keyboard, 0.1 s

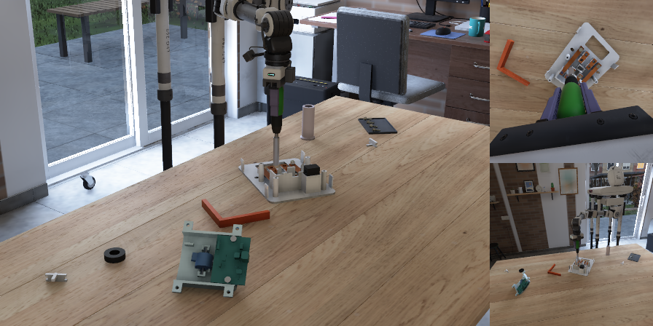R 84 563 1776, 0 100 0, 30 0 95, 35. Base. Camera 779, 0 37 93, 100 0 0

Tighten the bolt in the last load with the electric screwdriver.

> a1 f3 x10
